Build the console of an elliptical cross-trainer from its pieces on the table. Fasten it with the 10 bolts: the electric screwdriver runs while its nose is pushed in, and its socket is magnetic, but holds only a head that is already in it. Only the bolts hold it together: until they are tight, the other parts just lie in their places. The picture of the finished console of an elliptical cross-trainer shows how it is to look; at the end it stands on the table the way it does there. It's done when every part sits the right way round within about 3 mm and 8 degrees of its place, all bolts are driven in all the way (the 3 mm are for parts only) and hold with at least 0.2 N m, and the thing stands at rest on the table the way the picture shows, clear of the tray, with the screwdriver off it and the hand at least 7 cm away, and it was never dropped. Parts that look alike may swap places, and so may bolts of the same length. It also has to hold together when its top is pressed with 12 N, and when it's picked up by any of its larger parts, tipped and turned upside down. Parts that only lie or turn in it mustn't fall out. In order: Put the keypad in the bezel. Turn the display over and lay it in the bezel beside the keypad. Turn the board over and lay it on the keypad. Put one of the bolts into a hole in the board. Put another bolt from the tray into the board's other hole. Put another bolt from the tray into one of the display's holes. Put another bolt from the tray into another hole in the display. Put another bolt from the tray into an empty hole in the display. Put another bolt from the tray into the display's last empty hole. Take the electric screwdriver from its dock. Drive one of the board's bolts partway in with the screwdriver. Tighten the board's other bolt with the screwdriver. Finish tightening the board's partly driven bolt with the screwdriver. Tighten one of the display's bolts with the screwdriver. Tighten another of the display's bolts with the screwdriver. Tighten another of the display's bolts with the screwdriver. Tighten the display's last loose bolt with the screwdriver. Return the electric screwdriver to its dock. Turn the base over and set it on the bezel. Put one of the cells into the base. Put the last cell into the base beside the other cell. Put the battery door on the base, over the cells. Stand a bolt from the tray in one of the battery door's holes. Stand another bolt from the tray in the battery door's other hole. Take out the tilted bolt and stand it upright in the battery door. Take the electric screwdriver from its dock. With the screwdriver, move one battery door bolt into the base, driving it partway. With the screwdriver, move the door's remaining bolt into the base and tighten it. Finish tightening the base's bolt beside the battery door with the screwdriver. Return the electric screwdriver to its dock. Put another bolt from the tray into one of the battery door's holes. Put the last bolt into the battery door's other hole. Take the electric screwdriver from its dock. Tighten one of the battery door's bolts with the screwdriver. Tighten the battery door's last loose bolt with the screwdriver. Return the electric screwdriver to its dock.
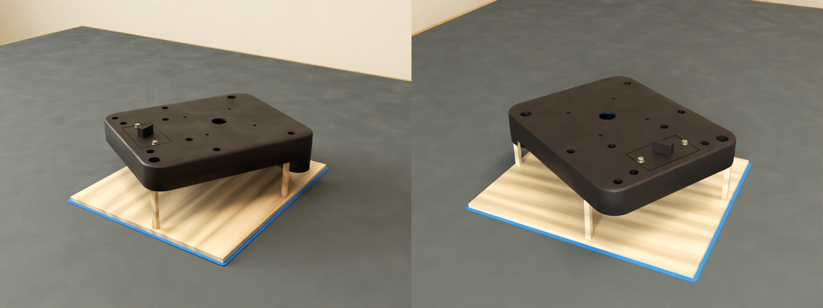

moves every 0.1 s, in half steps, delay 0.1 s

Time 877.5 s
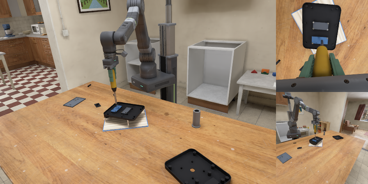C523 R458595514499600501473500404034e498500589

R503496523
R503496521
R503496519
R501496518
R503496521
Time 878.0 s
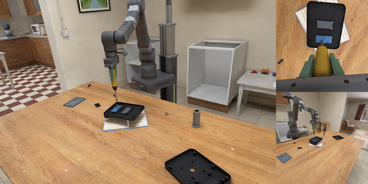C523 R458595519499600501473500404034e499497593

R505498521
R505498521
R505496521
R503494521
R501494520
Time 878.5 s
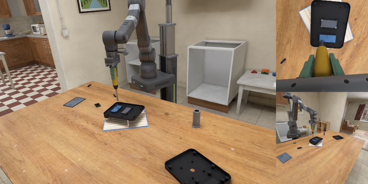C523 R459595524498600501473500404034e500495597

hold
R501496506
hold
hold
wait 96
R494496487
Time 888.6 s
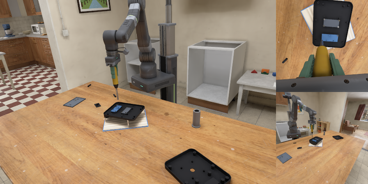C523 R459595526499600501473501404034e500495598

R485496465
R474498443
R469500428
R472500433
R480500448
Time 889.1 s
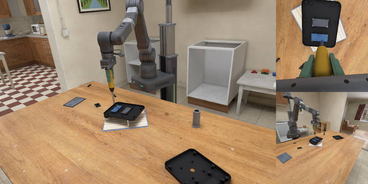C523 R453595512499600501473501404034e497500588

R488506470
R494516487
R498522498
R500522502
R501522504
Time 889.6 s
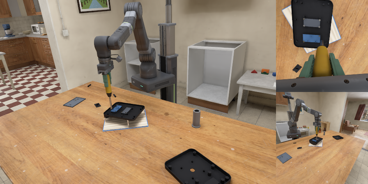C523 R451600506499600501473501404034e494506580

R501522504
R502520502
R502516500
R502508502
hold
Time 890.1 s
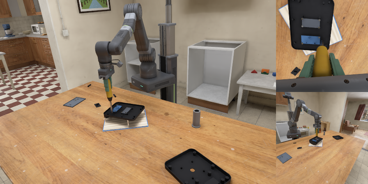C523 R451607505499600501473501404034e493508578

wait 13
R502496502
R503496505
hold
R503496507
hold
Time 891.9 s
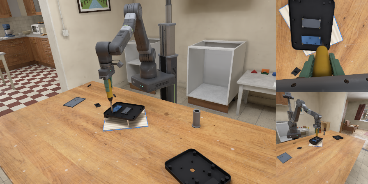C523 R451607506499600501473501404034e493508578

R503494505
hold
hold
hold
hold
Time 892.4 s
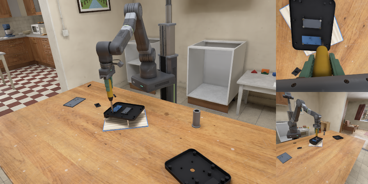C523 R452607506498600501473500404034e494507579

hold
hold
hold
hold
hold
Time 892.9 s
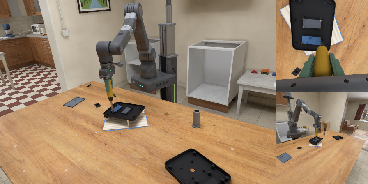C523 R452607506499600501473501404034e494507579

hold
hold
hold
hold
hold
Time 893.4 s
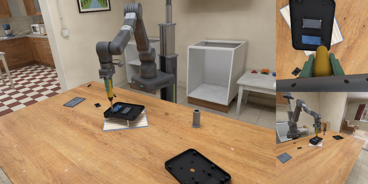C523 R452607506499600501473501404034e494507579

R500496502
R500496500
R498496498
R496494497
R498490500
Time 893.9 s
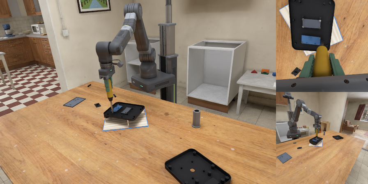C523 R452607506499600501473501404034e494508578

R500486502
R501480504
R501472504
R501460504
R502454502
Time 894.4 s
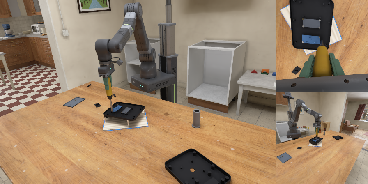C523 R451603506499600501473501404034e494507579

R502462500
R502476500
R500486500
hold
hold
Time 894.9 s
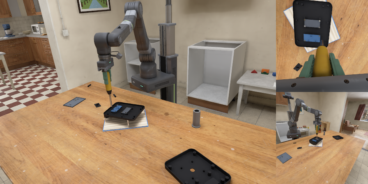C523 R451595505499600501473501404034e494505581

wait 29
R501498504
R501510504
R501520506
R499526506
R499524504
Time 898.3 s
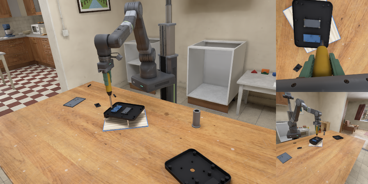C523 R451598505499600501473501404034e494506581

R501522504
R501520506
R499516506
R499512504
hold
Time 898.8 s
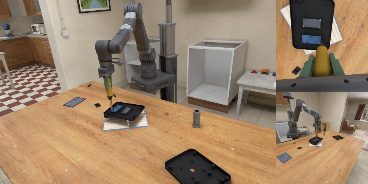C523 R451605506499600501473501404034e494507579

hold
hold
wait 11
R502498502
hold
R501498504
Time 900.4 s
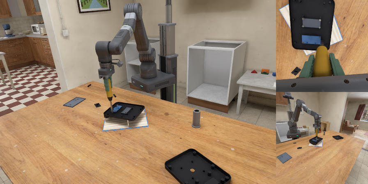C523 R451606506499600501473501404034e493507579

hold
R501496504
hold
R502496502
hold
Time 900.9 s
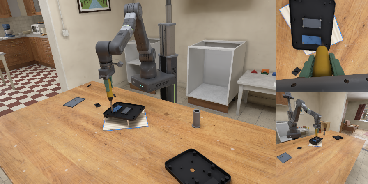C523 R451606506499600501473501404034e493507579

hold
hold
hold
hold
hold
